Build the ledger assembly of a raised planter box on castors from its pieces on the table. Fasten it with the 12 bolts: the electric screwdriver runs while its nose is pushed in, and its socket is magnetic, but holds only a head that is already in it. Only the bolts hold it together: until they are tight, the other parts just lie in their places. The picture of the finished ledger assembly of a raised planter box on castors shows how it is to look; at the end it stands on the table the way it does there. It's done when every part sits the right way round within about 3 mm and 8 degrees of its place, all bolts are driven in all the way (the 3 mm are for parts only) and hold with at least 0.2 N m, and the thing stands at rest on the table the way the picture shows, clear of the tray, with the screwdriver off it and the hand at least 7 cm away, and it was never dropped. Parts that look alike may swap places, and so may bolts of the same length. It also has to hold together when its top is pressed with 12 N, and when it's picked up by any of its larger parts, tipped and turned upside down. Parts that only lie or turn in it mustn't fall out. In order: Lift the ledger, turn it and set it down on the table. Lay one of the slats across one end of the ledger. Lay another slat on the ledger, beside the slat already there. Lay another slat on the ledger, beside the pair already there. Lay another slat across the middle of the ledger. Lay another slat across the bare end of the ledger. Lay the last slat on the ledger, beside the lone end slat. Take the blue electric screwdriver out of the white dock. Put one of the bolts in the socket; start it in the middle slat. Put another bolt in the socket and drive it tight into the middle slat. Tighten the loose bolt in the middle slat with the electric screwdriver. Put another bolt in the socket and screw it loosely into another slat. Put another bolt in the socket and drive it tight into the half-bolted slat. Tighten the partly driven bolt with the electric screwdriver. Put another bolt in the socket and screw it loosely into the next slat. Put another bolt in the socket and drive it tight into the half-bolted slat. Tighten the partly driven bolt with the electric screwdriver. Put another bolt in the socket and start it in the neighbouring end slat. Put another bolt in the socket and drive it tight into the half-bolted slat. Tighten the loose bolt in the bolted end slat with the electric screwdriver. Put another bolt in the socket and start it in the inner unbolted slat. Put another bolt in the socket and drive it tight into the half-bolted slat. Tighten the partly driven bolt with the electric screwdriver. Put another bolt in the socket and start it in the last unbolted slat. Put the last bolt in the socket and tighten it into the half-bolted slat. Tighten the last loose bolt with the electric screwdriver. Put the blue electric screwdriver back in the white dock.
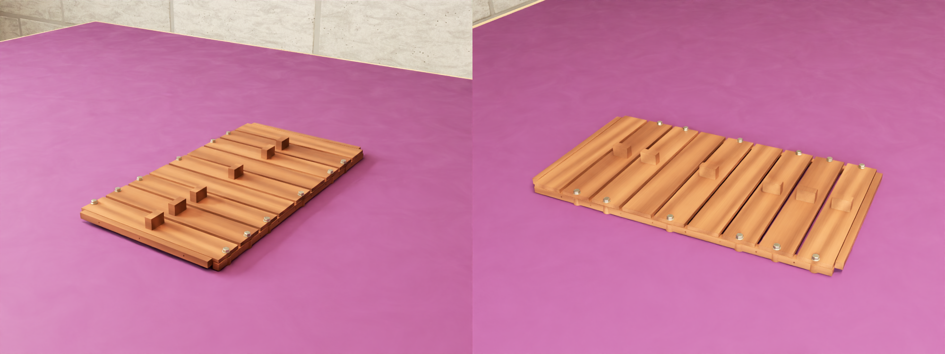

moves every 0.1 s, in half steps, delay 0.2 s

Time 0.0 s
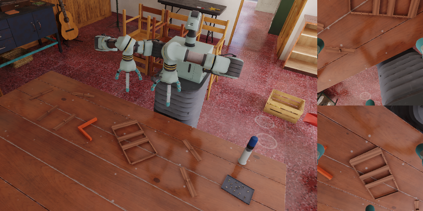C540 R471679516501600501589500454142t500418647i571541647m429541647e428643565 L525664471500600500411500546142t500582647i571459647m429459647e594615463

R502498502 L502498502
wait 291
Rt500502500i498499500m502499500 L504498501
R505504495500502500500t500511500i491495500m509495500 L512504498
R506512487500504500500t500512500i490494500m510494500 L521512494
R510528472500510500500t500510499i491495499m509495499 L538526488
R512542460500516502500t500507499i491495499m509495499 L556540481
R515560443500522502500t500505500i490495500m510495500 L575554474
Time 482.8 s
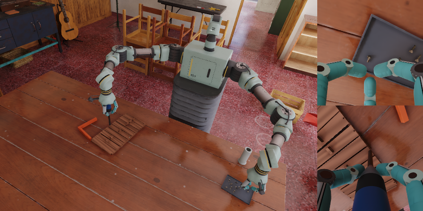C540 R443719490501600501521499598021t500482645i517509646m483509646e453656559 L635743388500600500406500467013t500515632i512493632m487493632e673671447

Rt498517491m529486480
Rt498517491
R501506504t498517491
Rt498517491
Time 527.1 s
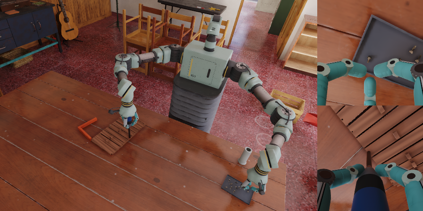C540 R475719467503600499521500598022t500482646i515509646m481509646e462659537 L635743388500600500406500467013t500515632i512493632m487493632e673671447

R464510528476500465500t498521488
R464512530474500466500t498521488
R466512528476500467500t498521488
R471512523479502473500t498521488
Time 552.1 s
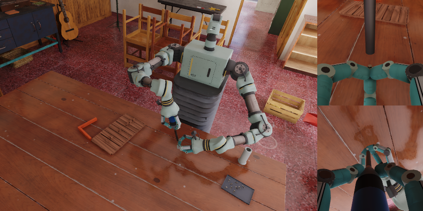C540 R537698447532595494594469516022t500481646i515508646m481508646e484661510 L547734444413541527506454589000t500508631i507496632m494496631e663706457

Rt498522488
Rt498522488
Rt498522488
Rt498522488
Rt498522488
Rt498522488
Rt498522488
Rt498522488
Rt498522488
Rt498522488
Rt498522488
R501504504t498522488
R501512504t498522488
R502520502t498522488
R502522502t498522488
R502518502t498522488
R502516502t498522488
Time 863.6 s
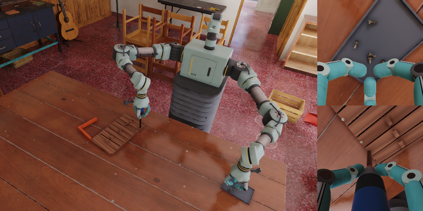C540 R492719486499600503522498598021t500481646i516508646m482508646e458648546 L616743392500600500558500418013t500515632i513493632m487492633e663674444

R501506504t498518490m529485479
Rt498518490
Rt498518490
Rt498518491m530485479
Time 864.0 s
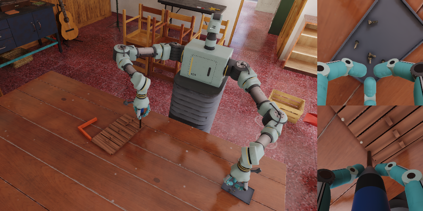C540 R492719486499600503522497598021t500482645i516508646m483508646e458648545 L616743392500600500558500418013t500515632i513493632m487492633e663674444

Rt498518491
Rt498518491
Rt498518490
Rt498518490
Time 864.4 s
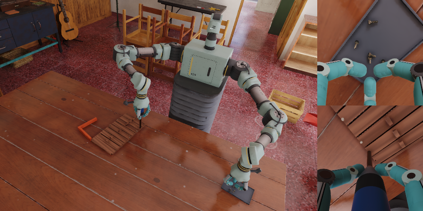C540 R492719486499600503522498598021t500482646i516508646m483508646e458649545 L616743392500600500558500418013t500515632i513493632m487492633e663674444

Rt498518491
Rt498518491
Rt498518490
Rt498518490
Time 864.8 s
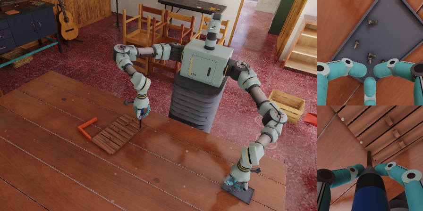C540 R492719486499600503522498598021t500482646i516508646m483508646e458649545 L616743392500600500558500418013t500515632i513493632m487492633e663674444

R500502502t498518490
R500500502t498518490
R500498502t498518490
R501496504t498518490i474488482
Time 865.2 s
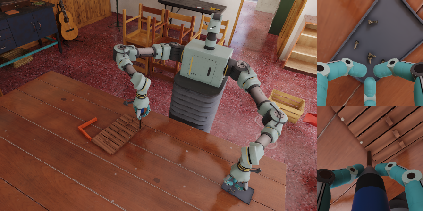C540 R492719486499600503522498598021t500482646i516508646m483508646e458649545 L616743392500600500558500418013t500515632i513493632m487492633e663674444

Rt498518490m529485479
Rt498518490
R500498502t498518491
Rt498518491m530485479
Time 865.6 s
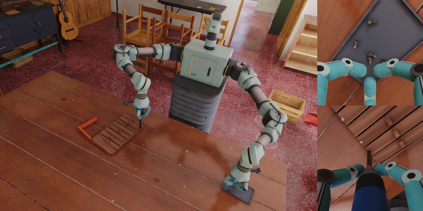C540 R492719486499600503522497598021t500481646i516508646m482508646e458648545 L616743392500600500558500418013t500515632i513493632m487492633e663674444

Rt498518491
Rt498519490
Rt498519490
Rt498519490
Rt498518490
Rt498518490
Rt498519490
Rt498519490
Rt498518490
Rt498518490
Rt498518490
Rt498519490
Rt498518490
Rt498518490
Rt498518490
Rt498518490
Rt498518490
Rt498518490
Rt498518490
Rt498518490
Rt498518490
Rt498518490
Rt498518490
Rt498518490
Rt498518490
Rt498518490
Rt498518490
Rt498518490
Rt498518490
Rt498518490
Rt498518490
Rt498518490
Rt498518490
Rt498518490
Rt498518490
Rt498518490
Rt498518490
Rt498518490
Rt498518490
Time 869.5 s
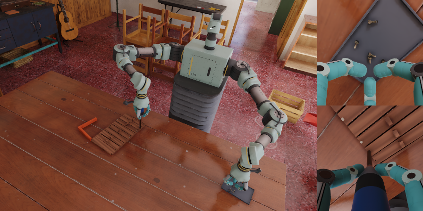C540 R492719486499600503522497598021t500481646i516508646m482508646e458648546 L616743392500600500558500418013t500515632i513493632m487492633e663674444

Rt498518490
Rt498518490
Rt498518490
Rt498518490
Rt498518490
Rt498518490
Rt498518490
Rt498518490
Rt498518490
Rt498518490
Rt498518490
Rt498518490
Rt498518490
Rt498518490
Rt498518490
Rt498518490
Rt498518490
Rt498518490
Rt498518490
Rt498518491
Rt498518491
Rt498518490
Rt498518490
Rt498518490
Rt498518490
Rt498518490
Rt498518491
Rt498518491
Rt498518490
Rt498518490
Rt498518490
Rt498518490
Rt498518491
Rt498518491
Rt498518490
Rt498518490
Rt498518490
Rt498518491
Rt498518491
R499498504500500498500t498518490m530486479
R495498505497500494500t498518490
R491498510492500491500t498518490
R484498515488500486500t498518491
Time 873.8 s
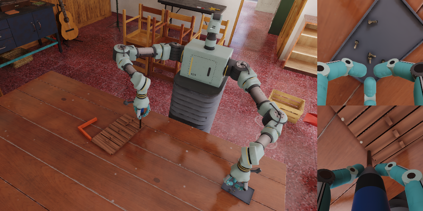C540 R492719486499600503522497598021t500481646i516508646m482508646e458648546 L616743392500600500558500418013t500515632i513493632m487492633e663674444

R477500520484500478500t498518491
R469502523481500471500t498518491
R466506526478500467500t498518490m529485479
R464508528476500465500t498518491
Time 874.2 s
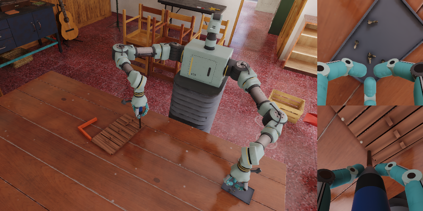C540 R490719488506600497522501598021t500481646i516508646m483508646e455651553 L616743392500600500558500418013t500515632i513493632m487492633e663674444

R466510528474500468500t498518491m530485479
R470510525477500471500t498518490m530485478
R477508520482500477500t498518490m529486479
R482502513487500484500t498518490
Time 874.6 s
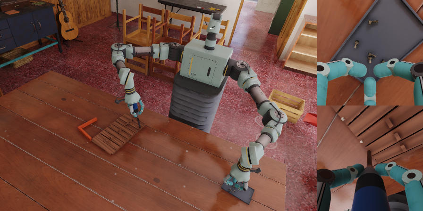C540 R484720492526595484523510597021t500481646i516508646m482508646e452657569 L616743392500600500558500418013t500515632i513493632m487492633e663674444

R489496508492500489500t498518490
R493488507t498518490
R497484507t498518490m530485478
R499482506t498518490
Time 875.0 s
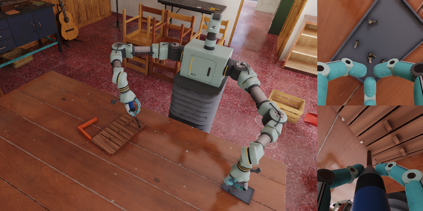C540 R481721494537590476524516596021t500481646i516508646m483508646e451661579 L616743392500600500558500418013t500515632i513493632m487492633e663674444

R499484504t498518491m530485479
R500488502t498518491
Rt498518491
Rt498518490
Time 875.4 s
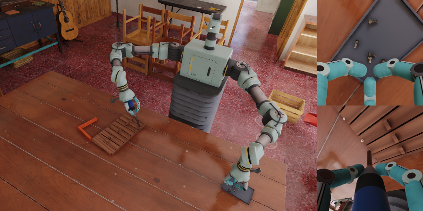C540 R480720495538589475524516596021t500481646i516508646m483508646e451660580 L616743392500600500558500418013t500515632i513493632m487492633e663674444

Rt498518490
Rt498518490
Rt498518491
Rt498518491
Rt498518491
Rt498518490
Rt498518490
Rt498518490
Rt498518490
Rt498518491
Rt498518491i474487482
Rt498518491
Rt498518490
Rt498519490m530485478
Rt498519490
Rt498518490
Rt498518490
Rt498518490
Rt498518490
Rt498518490
Rt498518490
Rt498518490
Rt498518490
Rt498518491m530485479
Rt498518491
Rt498518490
Rt498518490m530485478
Rt498518490
Rt498518490
Rt498518490
Rt498518490
Rt498518491m530485479
Rt498518491i473488482
Rt498518490
Rt498518490
Rt498518490
Rt498518491
Rt498518491
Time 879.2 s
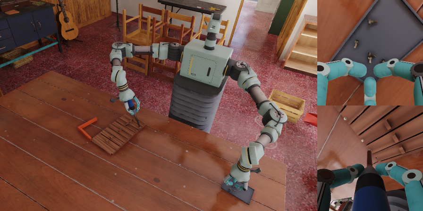C540 R480719495537589475524516596021t500481646i516508646m483508646e451660580 L616743392500600500558500418013t500515632i513493632m487492633e663674444

Rt498518490
Rt498518490
Rt498518490
Rt498518491
Rt498518491
Rt498518490
Rt498518490
Rt498518490
Rt498518491
Rt498518491
Rt498518490
Rt498518490
Rt498518490
Rt498518491
Rt498518491
Rt498518490
Rt498518490
Rt498518490
Rt498518491
Rt498518491
Rt498518490
Rt498518490
Rt498518490
Rt498518491
Rt498518491
Rt498518490
Rt498518490
Rt498518490
Rt498518491
Rt498518491
Rt498518490
Rt498518490
Rt498518490
Rt498518491
Rt498518491
Rt498518490
Rt498518490
Rt498518490
Rt498518491
Rt498518491
Rt498518490
Rt498518490
Rt498518490
Rt498518491
Rt498518491
Rt498518490
Rt498518490
Rt498518490
Rt498518491
Rt498518491
Rt498518490
Rt498518490
Rt498518490
Rt498518491
Rt498518491
Rt498518490
Rt498518490
Rt498518490
Rt498518491
Rt498518491
Rt498518490m529485479
Rt498518490
Rt498518491
Rt498518491m530485479
Rt498518491
Rt498518490
Rt498518490
Rt498518490
Rt498518491
Rt498518491
Rt498518490
Rt498518490
Rt498518490
Rt498518491
Rt498518491
Rt498518491
Rt498518490
Rt498518490
Rt498518490
Rt498518491
Rt498518491
Rt498518490
Rt498518490
Rt498518490
Rt498518491
Rt498518491
Rt498518491
Rt498518490
Rt498518490
Rt498518490
Rt498518491
Rt498518491
Rt498518491
Rt498518490
Rt498519490
Rt498519490
Rt498518490
Rt498518490
Rt498518490
Rt498518491
Rt498518491
Rt498518491
Rt498518490
Rt498519490
Rt498519490
Rt498518490
Rt498518490
Rt498518490
Rt498518491
Rt498518491
Rt498518491
Rt498518490
Rt498519490
Rt498519490
Rt498518490
R502494502t498518490
R502488502t498518490
R506480497502502500500t498518491
R514470490504508499500t498518491
R527462479508514497500t498518491
R545460466513524496500t498518490
R561460453519530493500t498519490 L502500502
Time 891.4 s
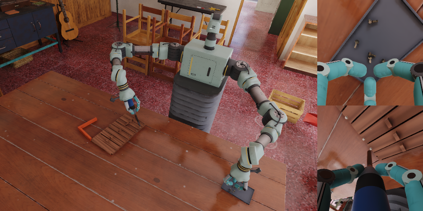C540 R481717494537589476526515595021t500481646i516508646m483508646e451659579 L616743392500600500558500418013t500515632i513493632m487492633e663674444

R573464441521538494500t498519491 L500510502
R577466437523542494500t498518491 L500520502500498500500
R578468434523544494500t498518490 L500530502
R578468434523544492500t498518490m529485479 L500534502
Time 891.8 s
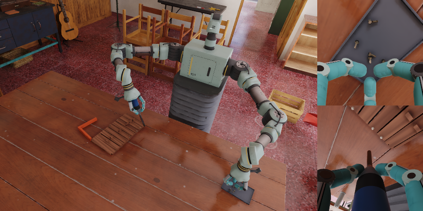C540 R489711487537590478541505591021t500481646i516508646m483508646e452657569 L616743392500600500558500418013t500515632i513493632m487492633e663674444

R578468434523544494500t498518490 L501530504
R581468436523544494500t498518490 L501524504
R580468434523544494500t498518490m530485479 L501514504
R580468434523544494500t498518490 L500510502
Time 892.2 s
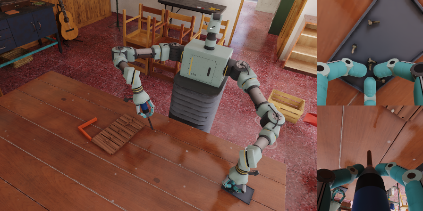C540 R503707475535592482563491577021t500482646i516508646m482508646e456655551 L615749392500600500558500419013t500515632i513493632m487492633e662678444

R578468432522544496500t498518490 Lt500501501i500499501m499500501
R578468432522546496500t498518490
R580470434522546498500t498518490 Lt500499500i498501499m502501499
R581472436522544498500t498518490 Lt500497499i495502498m504503498
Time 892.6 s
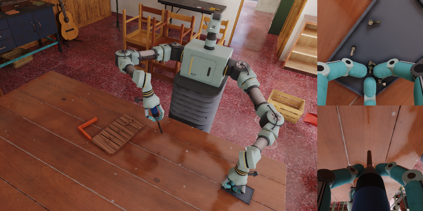C540 R516702464534593487580479556021t500482646i516508646m483508646e464652534 L615751392500600500558500419012t500514631i513493631m488493632e661678445

R573474441520540499500t498518490 Lt500496498i494503497m506504497
R563476449516536499500t498518490 Lt500497499
R545480464512528498500t498518490 L501504506t500498500i497502499m503502499
R531484479508518499500t498518490
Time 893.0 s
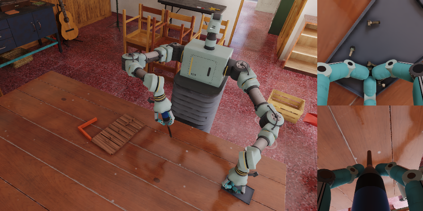C540 R530698452532594491591472530021t500482646i516508646m483508646e476648518 L615751391500600500558500419004t500511629i509495629m492495629e661679445

R515490491t498518490m529485479 Lt500500502i499500501m501500501
Rt498518490i474487482
Rt498518490
Rt498518490m530485479 Lt500500501
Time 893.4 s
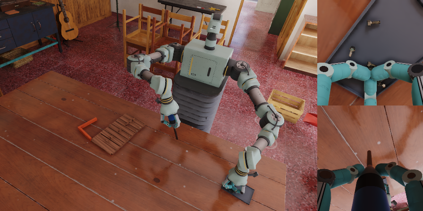C540 R536695447531595493594470515021t500482646i516508646m482508646e483646512 L615751391500600499558500419001t500509629i508496629m493496629e661679445

Rt498518490
Rt498518490
Rt498518490
Rt498518490
Rt498518490
Rt498518490
Rt498518490
Rt498518490
Rt498518490
Rt498518490
Rt498518490
Rt498519490
Rt498519490
Rt498518490
Rt498518490
Rt498518490 Lt500501500i501500500m499500500
Rt498519490 Lt500502500i502499500m498499500
Rt498519490
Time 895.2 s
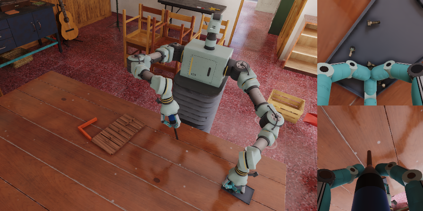C540 R536695447531595493594470516021t500481646i516508646m483508646e483646512 L615751391500600499558500419001t500509629i508496629m493496629e661679445

Rt498518490 Lt500502501
Rt498518490
R499494504t498518490 Lt500502502i502499502m498498502
Rt498519490 Lt500503502i502498502
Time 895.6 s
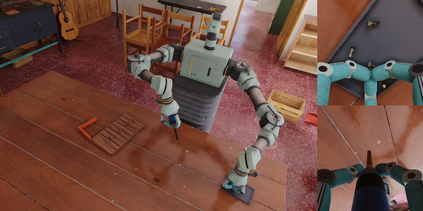C540 R536695447531595493594470516021t500481646i516508646m483508646e483646512 L615751391500600500558500419002t500510628i508496628m492496628e661679445

R498494502500502500500t498519490 L501498504i503498502m497498502
R500494502t498518490 L501492506
Rt498518490 L503482508500504500500t500503502i503498502m497498502
Rt498518490 L508468511500510500500t500502502i502499502m498498502
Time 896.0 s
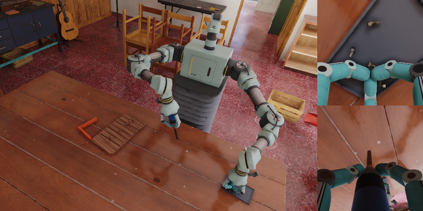C540 R536695447531595493594470515021t500482646i516508646m483508646e483646512 L615751392500600500558500419005t500511629i509495629m491495629e661679445

Rt498519490 L515456518500526500500m499499501
Rt498519490 L521450529500540500500i501499501m499499501
Rt498518490 L526460536500550500500t500501501i501499501m499499501
Rt498518490 L528470536500550500500t500501501i501499501
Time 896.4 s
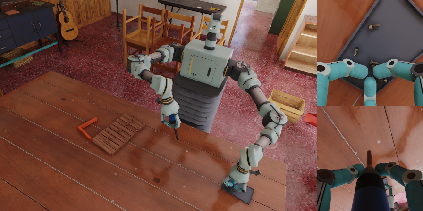C540 R537695447531595493594470515021t500482646i516508646m483508646e483646512 L617747393500600500551500414010t500514631i511494631m489494631e664676445

Rt498518490 L523488529502538500500t500501501i501499501m499499501
Rt498519490 L513498518502524500500i501499501
Rt498519490 Lm499500501
Rt498518490 L501500504500504500500
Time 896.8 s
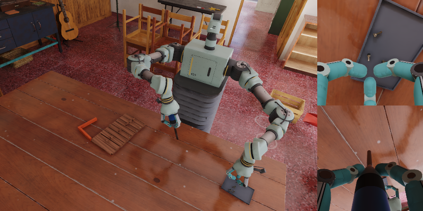C540 R537695447531595493594470515021t500481646i516508646m483508646e483646512 L622742398500600500526500403013t500515632i512493632m488493632e672672447

R499496504t498518490
Rt498518490
Rt498519490
Rt498519490
Rt498518490
